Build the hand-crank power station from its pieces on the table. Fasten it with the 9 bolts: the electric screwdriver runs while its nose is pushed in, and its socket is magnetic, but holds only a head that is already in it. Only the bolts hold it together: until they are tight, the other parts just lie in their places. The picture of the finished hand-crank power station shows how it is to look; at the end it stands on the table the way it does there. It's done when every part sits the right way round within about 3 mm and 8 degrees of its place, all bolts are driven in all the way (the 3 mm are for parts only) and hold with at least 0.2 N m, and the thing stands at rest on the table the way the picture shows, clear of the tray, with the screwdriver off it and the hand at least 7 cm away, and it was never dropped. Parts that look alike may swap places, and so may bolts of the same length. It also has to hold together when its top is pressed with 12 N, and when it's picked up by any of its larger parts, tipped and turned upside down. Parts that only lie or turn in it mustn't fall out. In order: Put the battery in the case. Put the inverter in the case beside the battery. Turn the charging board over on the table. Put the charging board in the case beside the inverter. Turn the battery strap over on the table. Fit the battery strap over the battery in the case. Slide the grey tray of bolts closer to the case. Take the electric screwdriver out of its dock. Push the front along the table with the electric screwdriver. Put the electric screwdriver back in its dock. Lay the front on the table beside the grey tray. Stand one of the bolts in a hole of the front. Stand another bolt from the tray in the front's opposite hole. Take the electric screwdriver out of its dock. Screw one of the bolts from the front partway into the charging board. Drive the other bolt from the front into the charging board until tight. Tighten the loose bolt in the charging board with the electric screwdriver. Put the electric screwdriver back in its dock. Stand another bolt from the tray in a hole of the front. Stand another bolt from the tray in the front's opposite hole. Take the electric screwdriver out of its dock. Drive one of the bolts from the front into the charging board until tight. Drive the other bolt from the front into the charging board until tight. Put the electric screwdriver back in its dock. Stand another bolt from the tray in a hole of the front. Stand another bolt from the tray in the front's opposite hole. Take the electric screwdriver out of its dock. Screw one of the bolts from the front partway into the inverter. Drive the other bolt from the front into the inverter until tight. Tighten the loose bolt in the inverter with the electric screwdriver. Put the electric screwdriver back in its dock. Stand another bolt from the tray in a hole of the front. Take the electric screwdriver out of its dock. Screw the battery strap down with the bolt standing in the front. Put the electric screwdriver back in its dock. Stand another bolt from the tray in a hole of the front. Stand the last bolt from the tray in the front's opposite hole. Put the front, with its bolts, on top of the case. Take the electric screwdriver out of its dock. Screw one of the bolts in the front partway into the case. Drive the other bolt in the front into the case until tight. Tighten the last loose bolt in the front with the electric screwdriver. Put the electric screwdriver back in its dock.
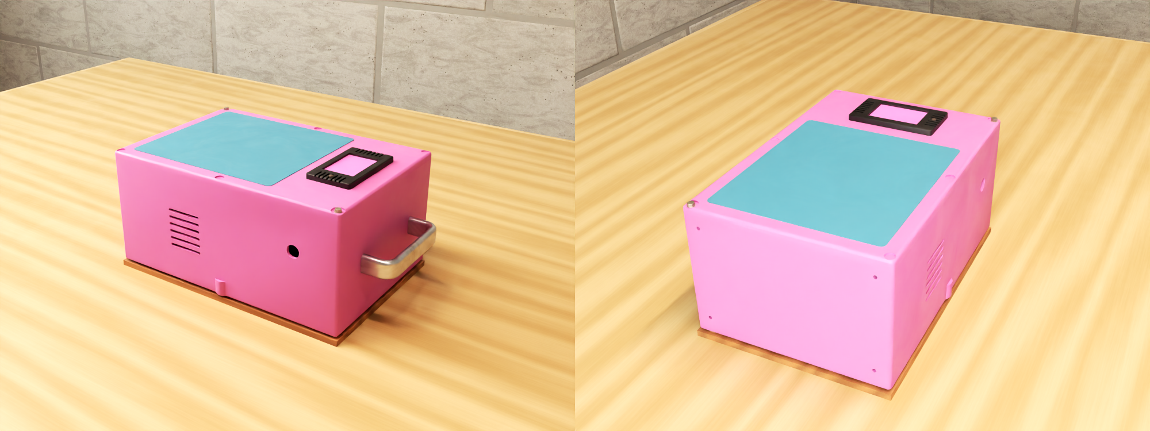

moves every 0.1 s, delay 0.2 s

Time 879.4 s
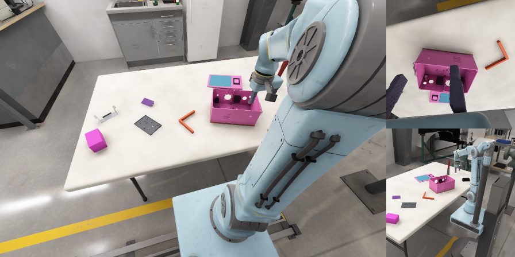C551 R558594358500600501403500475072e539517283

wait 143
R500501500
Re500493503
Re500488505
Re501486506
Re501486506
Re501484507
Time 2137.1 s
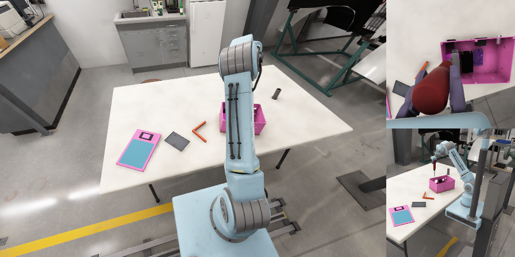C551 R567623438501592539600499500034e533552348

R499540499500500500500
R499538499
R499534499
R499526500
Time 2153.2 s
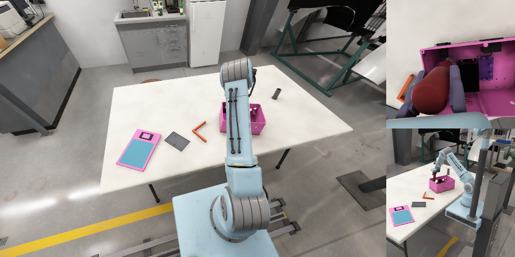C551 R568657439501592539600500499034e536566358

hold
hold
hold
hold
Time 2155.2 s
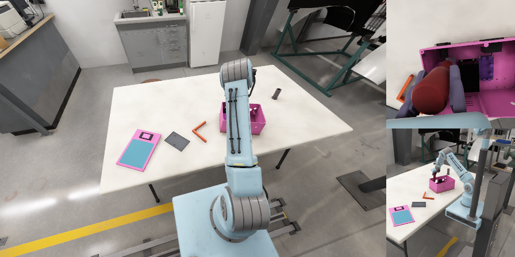C551 R568657439501592539600500499034e536566358

hold
hold
hold
hold
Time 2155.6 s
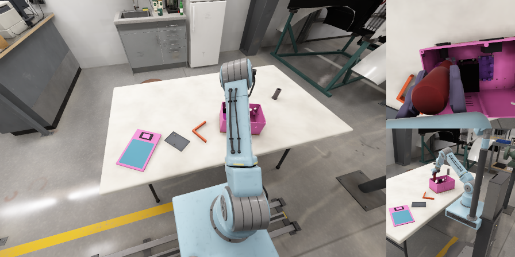C551 R568657439501592539600500499034e536566358

R500504500
R499504500500500500500
hold
hold
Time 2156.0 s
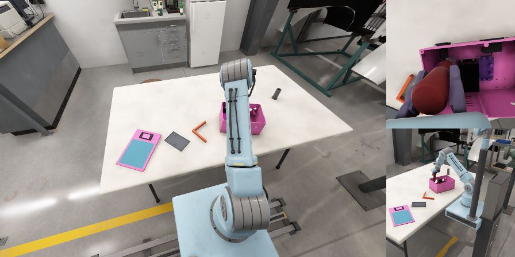C551 R568657439501592539600500499034e536566358

hold
hold
hold
R500502501
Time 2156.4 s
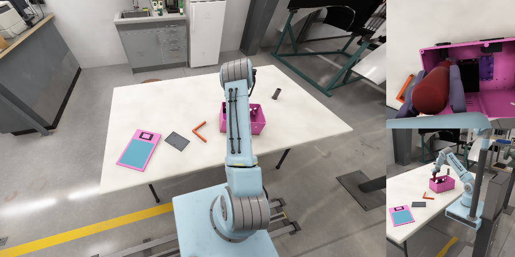C551 R568657439501592539600500499034e536566358

R500499501
R499498501
R499498501
R499497501
hold
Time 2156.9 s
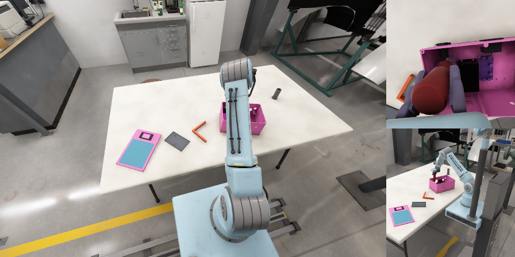C551 R568656439501592539600500499034e536566358

R500495500
R500494500
R500494500
R500497499
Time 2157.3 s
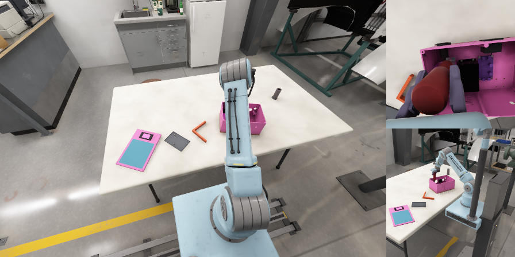C551 R568656439501592538600499499034e536566357

R499495500
R499494500
hold
hold
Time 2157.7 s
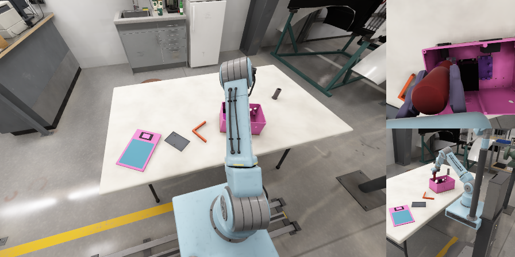C551 R568654439501592539600500499034e535565357

R500499499
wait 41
R500498500
R501489500
R501478500e501490493
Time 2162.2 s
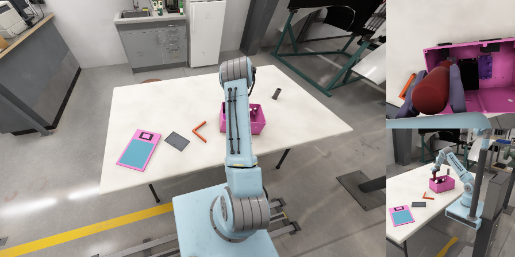C551 R568653439501592539600500499034e535565357

R501466500
R501459499
R502456497
R505458493
